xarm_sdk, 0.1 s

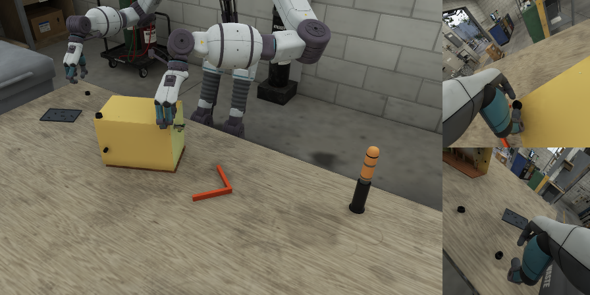R 500 -487 66, 0 0 -100, 97 23 0, 20, tips 24 30 133, 25 86 135, 9 55 93. L 769 218 196, 0 0 -100, -95 -32 0, 16, tips 24 -33 133, 25 -84 135, 8 -54 93. Base. Camera 1609 871 856, -71 -39 -58, -48 88 0
right.set_servo_cartesian([500.3, -486.6, 66.1, 179.9, -0.1, 103.1])
right.set_gripper_position(144)
right.move_thumb(24.2, 29.9, 133.4)
right.move_index(25.1, 86.4, 135.4)
right.move_middle(8.8, 54.6, 92.7)
left.set_servo_cartesian([769.4, 218.2, 195.8, -179.8, -0.2, -71.3])
left.set_gripper_position(112)
left.move_thumb(24.0, -33.0, 133.0)
left.move_index(25.4, -83.9, 135.5)
left.move_middle(8.4, -54.3, 92.9)
base.move(0.0, 0.0, 0.0)

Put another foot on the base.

right.set_servo_cartesian([498.3, -479.8, 53.0, 180.0, -0.1, 103.1])
right.set_gripper_position(148)
right.move_thumb(24.2, 29.9, 133.5)
right.move_index(24.9, 86.5, 135.3)
right.move_middle(8.8, 54.6, 92.8)
left.set_gripper_position(116)
left.move_thumb(24.1, -32.9, 133.1)
left.move_index(25.4, -84.3, 134.8)
left.move_middle(8.4, -54.3, 92.2)
base.move(0.0, 0.1, 0.0)
